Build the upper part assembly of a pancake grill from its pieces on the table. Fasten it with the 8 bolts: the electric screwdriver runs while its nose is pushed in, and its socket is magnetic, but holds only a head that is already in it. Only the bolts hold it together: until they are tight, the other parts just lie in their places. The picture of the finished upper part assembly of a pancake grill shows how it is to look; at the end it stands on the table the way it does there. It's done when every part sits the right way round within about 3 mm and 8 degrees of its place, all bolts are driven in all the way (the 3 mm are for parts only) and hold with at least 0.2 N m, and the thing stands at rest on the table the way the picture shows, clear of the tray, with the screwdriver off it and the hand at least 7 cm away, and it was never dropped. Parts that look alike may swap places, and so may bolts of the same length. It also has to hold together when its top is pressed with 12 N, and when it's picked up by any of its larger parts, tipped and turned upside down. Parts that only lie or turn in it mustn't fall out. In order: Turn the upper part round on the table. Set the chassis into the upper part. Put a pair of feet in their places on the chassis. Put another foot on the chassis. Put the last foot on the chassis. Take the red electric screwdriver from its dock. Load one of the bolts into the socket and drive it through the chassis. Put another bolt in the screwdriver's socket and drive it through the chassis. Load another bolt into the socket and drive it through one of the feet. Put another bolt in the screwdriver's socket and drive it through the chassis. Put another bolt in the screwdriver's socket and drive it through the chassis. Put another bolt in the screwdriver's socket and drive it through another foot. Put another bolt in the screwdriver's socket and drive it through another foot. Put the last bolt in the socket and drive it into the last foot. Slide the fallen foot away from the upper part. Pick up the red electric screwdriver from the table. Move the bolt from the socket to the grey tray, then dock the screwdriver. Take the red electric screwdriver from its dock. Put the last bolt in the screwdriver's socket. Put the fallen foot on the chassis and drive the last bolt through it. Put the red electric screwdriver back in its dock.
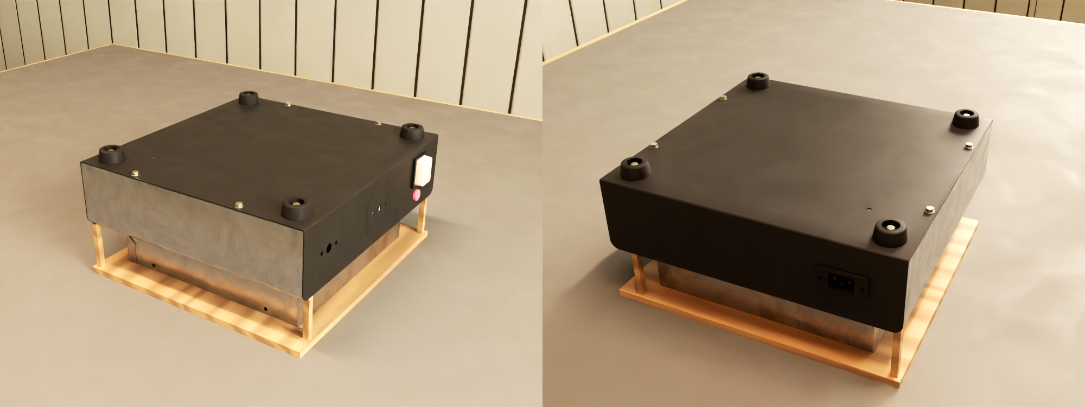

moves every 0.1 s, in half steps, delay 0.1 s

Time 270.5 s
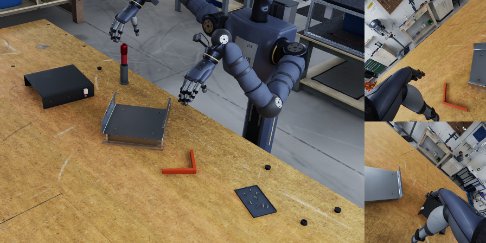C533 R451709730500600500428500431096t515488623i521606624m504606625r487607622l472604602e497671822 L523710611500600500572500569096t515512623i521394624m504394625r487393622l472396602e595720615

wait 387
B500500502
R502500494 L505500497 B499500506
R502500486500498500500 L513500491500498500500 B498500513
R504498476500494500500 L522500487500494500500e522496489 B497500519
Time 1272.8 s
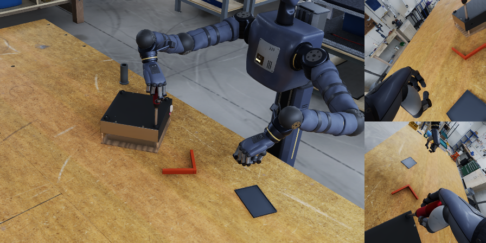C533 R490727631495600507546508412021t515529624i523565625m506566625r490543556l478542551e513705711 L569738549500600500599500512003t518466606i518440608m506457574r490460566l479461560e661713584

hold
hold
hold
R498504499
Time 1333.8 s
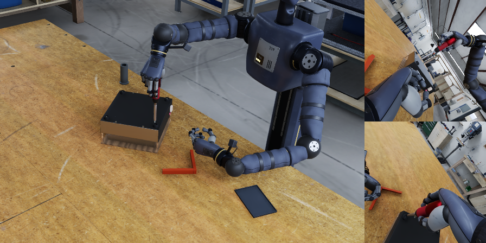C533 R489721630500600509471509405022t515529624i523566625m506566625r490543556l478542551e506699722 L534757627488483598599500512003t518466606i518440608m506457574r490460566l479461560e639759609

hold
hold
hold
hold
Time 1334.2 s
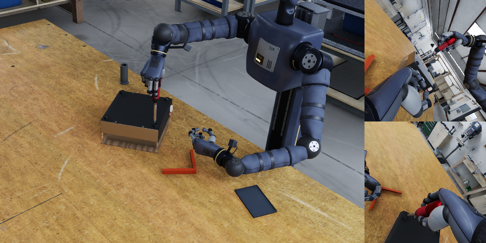C533 R489721630500600509471509405022t515529624i523566625m506566625r490543556l478542551e506699722 L534757627488483598599500512003t518466606i518440608m506457574r490460566l479461560e639759609

hold
hold
hold
hold
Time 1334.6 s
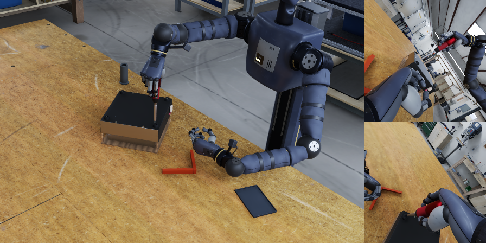C533 R489721630500600509471509405022t515529624i523566625m506566625r490543556l478542551e506699722 L534757627488483598599500512003t518466606i518440608m506457574r490460566l479461560e639759609

hold
hold
hold
hold
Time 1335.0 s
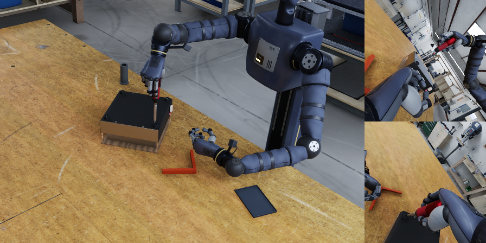C533 R489721630500600509471509405022t515529624i523566625m506566625r490543556l478542551e506699722 L534757627488483598599500512003t518466606i518440608m506457574r490460566l479461560e639759609

hold
hold
hold
hold
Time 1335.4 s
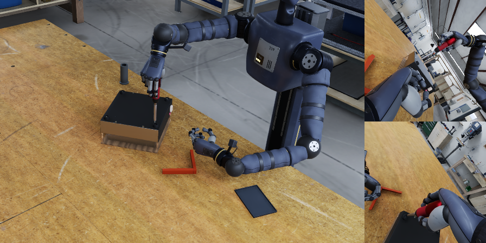C533 R489721630500600509471509405022t515529624i523566625m506566625r490543556l478542551e506699722 L534757627488483598599500512003t518466606i518440608m506457574r490460566l479461560e639759609

hold
hold
hold
hold
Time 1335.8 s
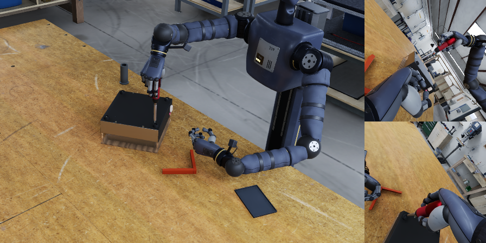C533 R489721630500600509471509405022t515529624i523566625m506566625r490543556l478542551e506699722 L534757627488483598599500512003t518466606i518440608m506457574r490460566l479461560e639759609

R501500502
R503502505
R505506505
R505508505
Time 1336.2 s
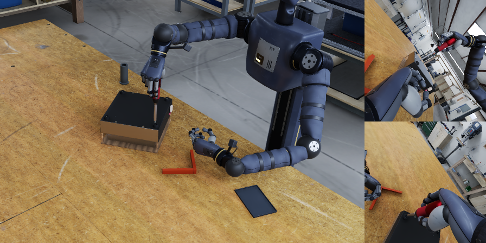C533 R489721631500600509471509405022t515529624i523566625m506566625r490543556l478542551e506700723 L534757627488483598599500512003t518466606i518440608m506457574r490460566l479461560e639759609

R503508505
R503506505
R503504503
R502502501
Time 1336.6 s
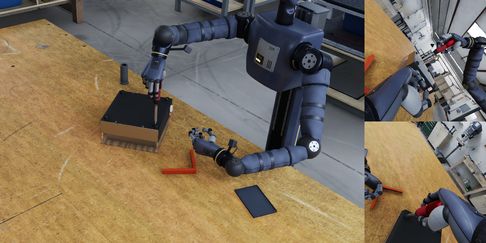C533 R490723632500600509471509405022t515529624i523566625m506566625r490543556l478542551e506701724 L534757627488483598599500512003t518466606i518440608m506457574r490460566l479461560e639759609

hold
hold
hold
hold
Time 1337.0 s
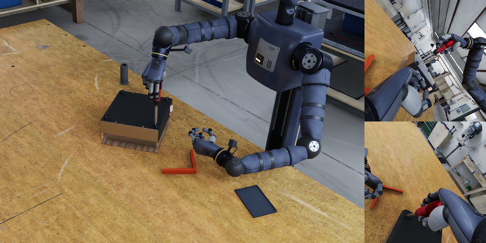C533 R490724632500600509471509405022t515529624i523566625m506566625r490543556l478542551e506702724 L534757627488483598599500512003t518466606i518440608m506457574r490460566l479461560e639759609

hold
hold
hold
hold
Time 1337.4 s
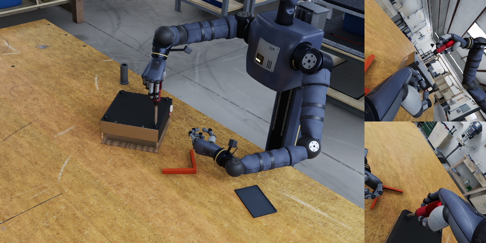C533 R490724632500600509471509405022t515529624i523566625m506566625r490543556l478542551e506702724 L534757627488483598599500512003t518466606i518440608m506457574r490460566l479461560e639759609

hold
hold
hold
hold
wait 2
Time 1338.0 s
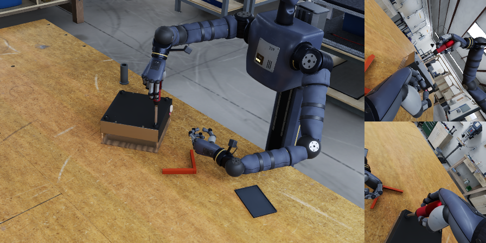C533 R490724632500600509471509405022t515529624i523566625m506566625r490543556l478542551e506702724 L534757627488483598599500512003t518466606i518440608m506457574r490460566l479461560e639759609

R502500501
R502502501e498496506
hold
R499500502
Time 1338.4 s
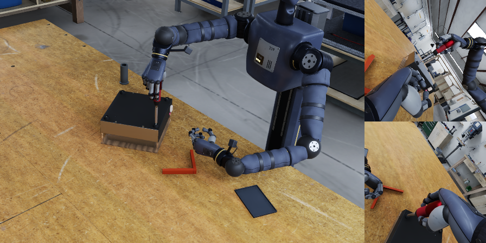C533 R490724632500600510471509405022t515529624i523566625m506566625r490543556l478542551e506702725 L534757627488483598599500512003t518466606i518440608m506457574r490460566l479461560e639759609

R499502502
hold
R500502500
hold
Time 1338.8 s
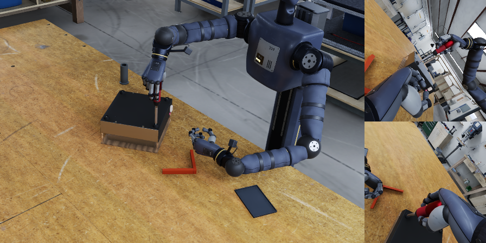C533 R490725632500600509471509405022t515529624i523566625m506566625r490543556l478542551e505702725 L534757627488483598599500512003t518466606i518440608m506457574r490460566l479461560e639759609

hold
hold
hold
hold
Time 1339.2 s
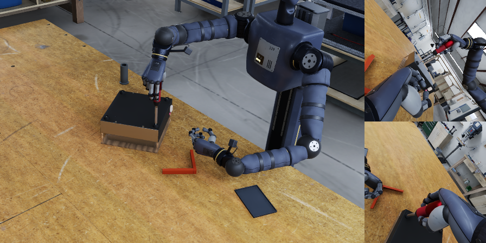C533 R490725632500600509471509405022t515529624i523566625m506566625r490543556l478542551e505702725 L534757627488483598599500512003t518466606i518440608m506457574r490460566l479461560e639759609

hold
hold
hold
hold
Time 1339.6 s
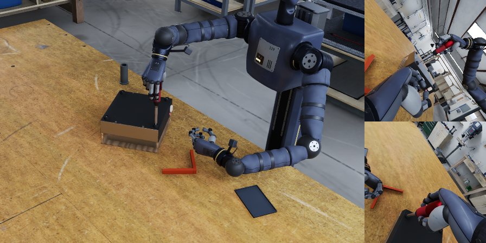C533 R490725632500600509471509405022t515529624i523566625m506566625r490543556l478542551e505702725 L534757627488483598599500512003t518466606i518440608m506457574r490460566l479461560e639759609

hold
hold
hold
hold
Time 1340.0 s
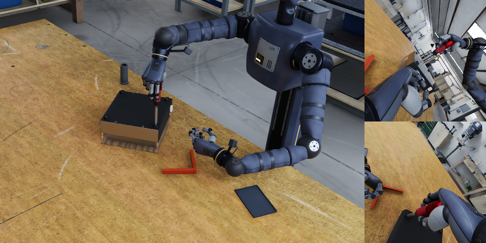C533 R490725632500600509471509405022t515529624i523566625m506566625r490543556l478542551e505702725 L534757627488483598599500512003t518466606i518440608m506457574r490460566l479461560e639759609

hold
hold
hold
hold
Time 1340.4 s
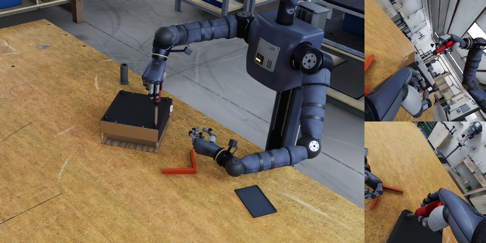C533 R490725632500600509471509405022t515529624i523566625m506566625r490543556l478542551e505702725 L534757627488483598599500512003t518466606i518440608m506457574r490460566l479461560e639759609

hold
hold
hold
hold
hold
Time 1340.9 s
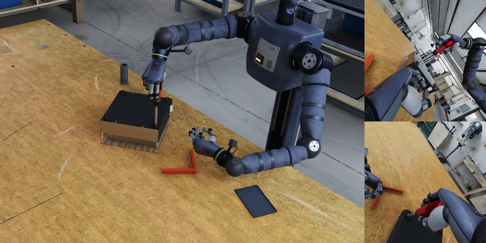C533 R490725632500600509471509405022t515529624i523566625m506566625r490543556l478542551e505702725 L534757627488483598599500512003t518466606i518440608m506457574r490460566l479461560e639759609

hold
hold
hold
hold
hold
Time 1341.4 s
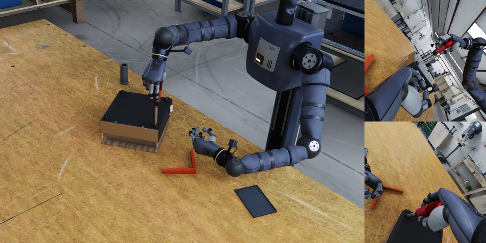C533 R490725632500600509471509405022t515529624i523566625m506566625r490543556l478542551e505702725 L534757627488483598599500512003t518466606i518440608m506457574r490460566l479461560e639759609

hold
hold
hold
hold
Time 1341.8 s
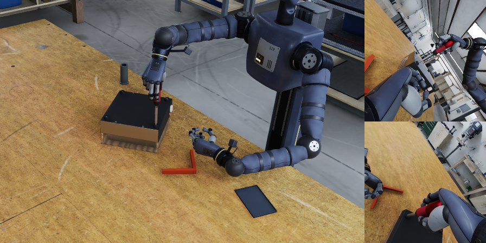C533 R490725632500600509471509405022t515529624i523566625m506566625r490543556l478542551e505702725 L534757627488483598599500512003t518466606i518440608m506457574r490460566l479461560e639759609

hold
hold
hold
hold
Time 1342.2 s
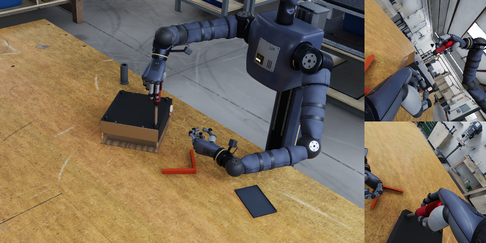C533 R490725632500600509471509405022t515529624i523566625m506566625r490543556l478542551e505702725 L534757627488483598599500512003t518466606i518440608m506457574r490460566l479461560e639759609

hold
R500500500
R498498499
hold
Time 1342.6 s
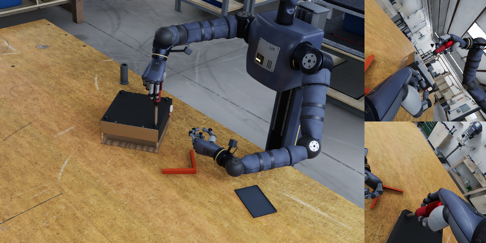C533 R490725632500600509471509405022t515529624i523566625m506566625r490543556l478542551e505702725 L534757627488483598599500512003t518466606i518440608m506457574r490460566l479461560e639759609

R498496499
hold
R501496498
hold
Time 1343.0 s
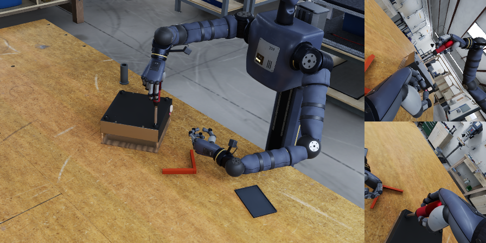C533 R489725632500600510471509405022t515529624i523566625m506566625r490543556l478542551e506701725 L534757627488483598599500512003t518466606i518440608m506457574r490460566l479461560e639759609

R502498499
R500500500
R500502500
hold
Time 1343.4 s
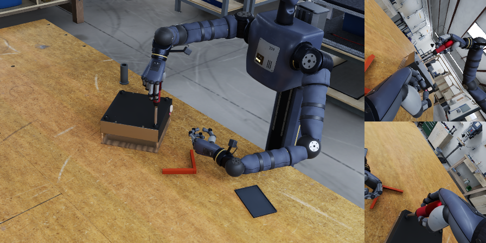C533 R489725631500600509471509405022t515529624i523566625m506566625r490543556l478542551e506702724 L534757627488483598599500512003t518466606i518440608m506457574r490460566l479461560e639759609

R502502501
hold
hold
hold
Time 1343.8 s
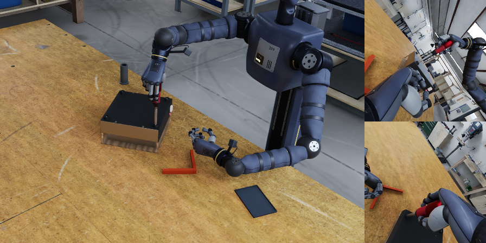C533 R490726631500600509471509405022t515529624i523566625m506566625r490543556l478542551e506702724 L534757627488483598599500512003t518466606i518440608m506457574r490460566l479461560e639759609

hold
hold
hold
Ri499490497
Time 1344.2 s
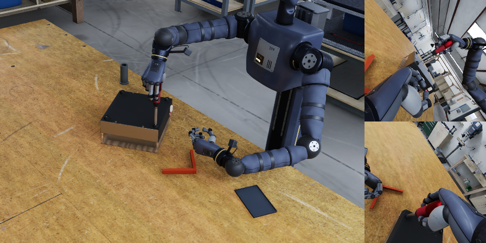C533 R490726631500600509471509405022t515529624i523566625m506566625r490543556l478542551e506702724 L534757627488483598599500512003t518466606i518440608m506457574r490460566l479461560e639759609

hold
hold
hold
hold
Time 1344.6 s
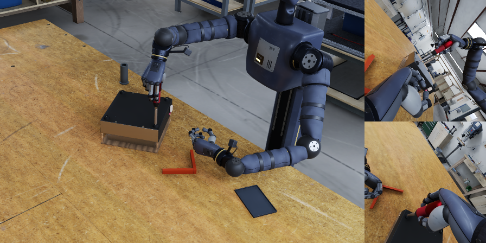C533 R490726631500600509471509405022t515529624i524566625m506566625r490543556l478542551e506702725 L534757627488483598599500512003t518466606i518440608m506457574r490460566l479461560e639759609

hold
hold
hold
hold
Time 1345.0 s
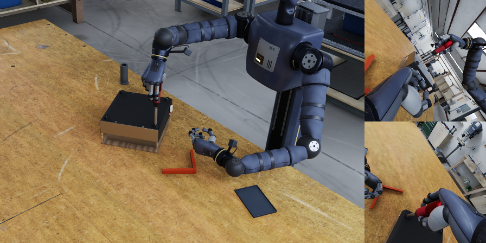C533 R490726631500600509471509405022t515529624i524566625m506566625r490543556l478542551e506702725 L534757627488483598599500512003t518466606i518440608m506457574r490460566l479461560e639759609

hold
hold
hold
hold
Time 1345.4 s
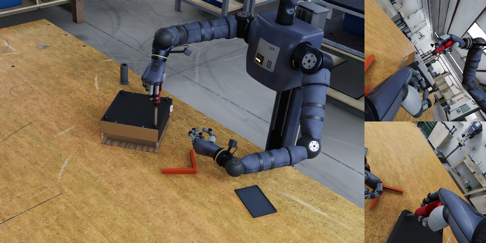C533 R490726631500600509471509405022t515529624i524566625m506566625r490543556l478542551e506702725 L534757627488483598599500512003t518466606i518440608m506457574r490460566l479461560e639759609

hold
hold
hold
hold
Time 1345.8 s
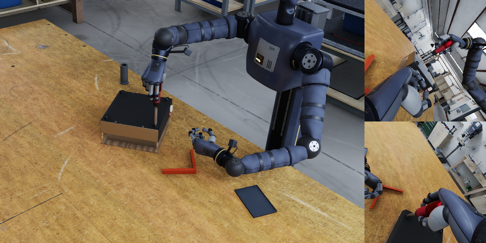C533 R490726631500600509471509405022t515529624i524566625m506566625r490543556l478542551e506702725 L534757627488483598599500512003t518466606i518440608m506457574r490460566l479461560e639759609

hold
hold
hold
hold
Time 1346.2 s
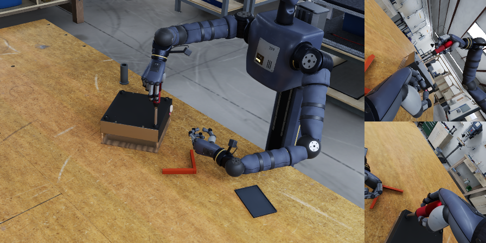C533 R490726631500600509471509405022t515529624i524566625m506566625r490543556l478542551e506702725 L534757627488483598599500512003t518466606i518440608m506457574r490460566l479461560e639759609

hold
hold
Rt502522492
hold
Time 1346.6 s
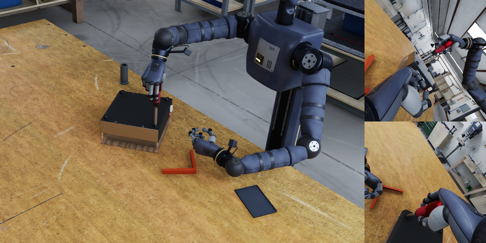C533 R490726631500600509471509405022t515529624i524566625m506566625r490543556l478542551e506702725 L534757627488483598599500512003t518466606i518440608m506457574r490460566l479461560e639759609

hold
hold
hold
hold
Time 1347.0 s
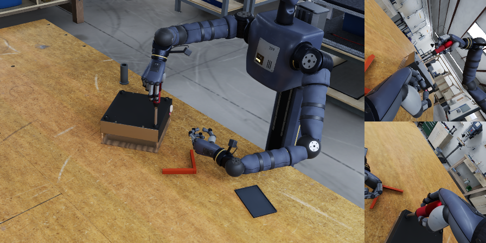C533 R490726631500600509471509405022t515529624i524566625m506566625r490543556l478542551e506702725 L534757627488483598599500512003t518466606i518440608m506457574r490460566l479461560e639759609

hold
Ri498489497
hold
hold
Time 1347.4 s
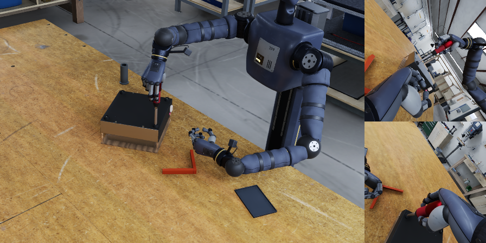C533 R490726631500600509471509405022t515529624i524566625m506566625r490543556l478542551e506702725 L534757627488483598599500512003t518466606i518440608m506457574r490460566l479461560e639759609

hold
hold
R500498500
hold
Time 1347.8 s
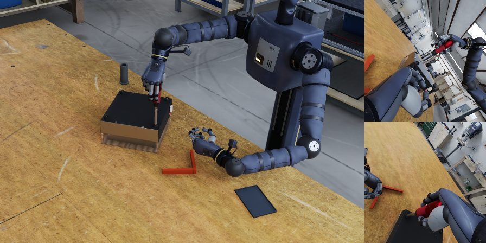C533 R490726631500600509471509405022t515529624i524566625m506566625r490543556l478542551e506702725 L534757627488483598599500512003t518466606i518440608m506457574r490460566l479461560e639759609

R501498498
R499496498
hold
hold
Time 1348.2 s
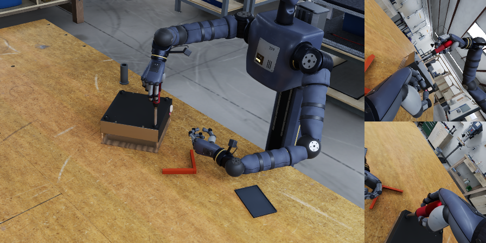C533 R489725631500600509471509405022t515529624i524566625m506566625r490543556l478542551e506702724 L534757627488483598599500512003t518466606i518440608m506457574r490460566l479461560e639759609

hold
R501498502
hold
hold
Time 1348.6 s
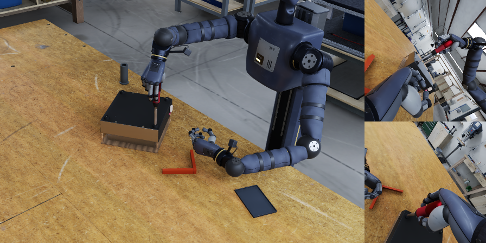C533 R489725631500600509471509405022t515529624i524566625m506566625r490543556l478542551e506702724 L534757627488483598599500512003t518466606i518440608m506457574r490460566l479461560e639759609

hold
hold
hold
hold
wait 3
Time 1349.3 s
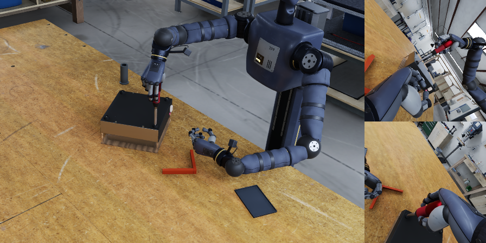C533 R489726631500600509471509405022t515529624i524566625m506566625r490543556l478542551e506702724 L534757627488483598599500512003t518466606i518440608m506457574r490460566l479461560e639759609

hold
hold
hold
hold
hold
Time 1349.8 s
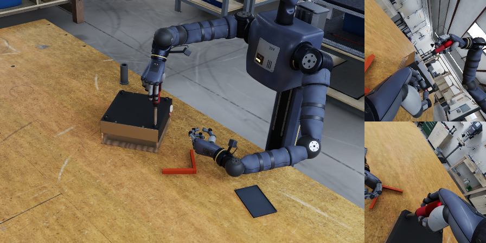C533 R489726631500600509471509405022t515529624i524566625m506566625r490543556l478542551e506702724 L534757627488483598599500512003t518466606i518440608m506457574r490460566l479461560e639759609

hold
R500498500
R500500500
R500502500
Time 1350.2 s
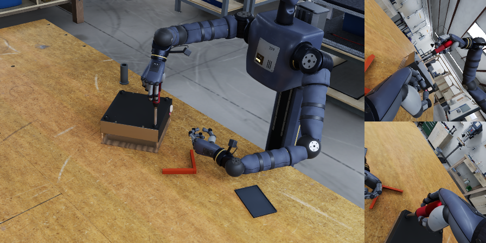C533 R489726631500600509471509405022t515529624i524566625m506566625r490543556l478542551e506702724 L534757627488483598599500512003t518466606i518440608m506457574r490460566l479461560e639759609

hold
R500500500
R500502500
hold
R500504500
hold
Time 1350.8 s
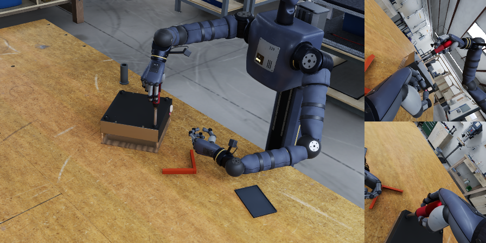C533 R489726631500600509471509405022t515529624i524566625m506566625r490543556l478542551e506702724 L534757627488483598599500512003t518466606i518440608m506457574r490460566l479461560e639759609

hold
hold
hold
hold
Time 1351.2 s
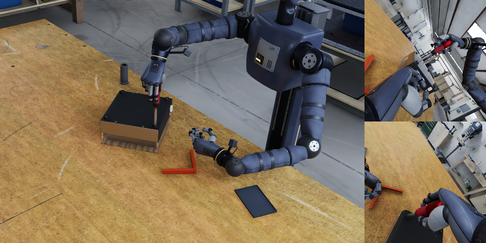C533 R489726631500600509471509405022t515529624i524566625m506566625r490543556l478542551e506702724 L534757627488483598599500512003t518466606i518440608m506457574r490460566l479461560e639759609

hold
hold
Rm500491497
hold
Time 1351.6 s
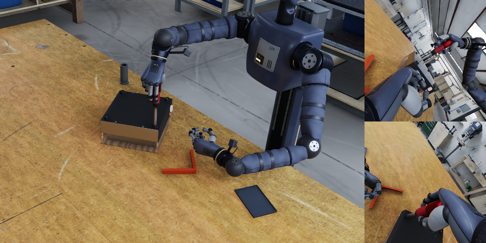C533 R489726631500600509471509405022t515529624i524566625m506566625r490543556l478542551e506702724 L534757627488483598599500512003t518466606i518440608m506457574r490460566l479461560e639759609

hold
hold
hold
hold
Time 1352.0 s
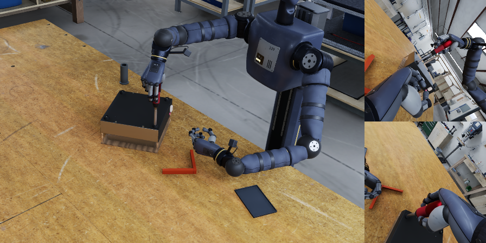C533 R489726631500600509471509405022t515529624i524566625m507566625r490543556l478542551e506702724 L534757627488483598599500512003t518466606i518440608m506457574r490460566l479461560e639759609

Rt503522492
hold
hold
hold
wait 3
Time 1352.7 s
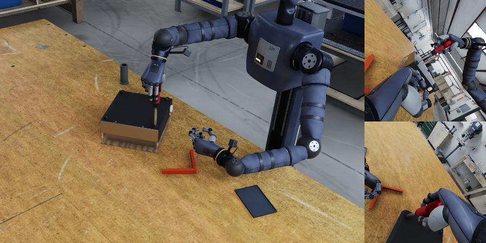C533 R489726631500600509471509405022t516529624i524566625m507566625r490543556l478542551e506702724 L534757627488483598599500512003t518466606i518440608m506457574r490460566l479461560e639759609

hold
hold
hold
hold
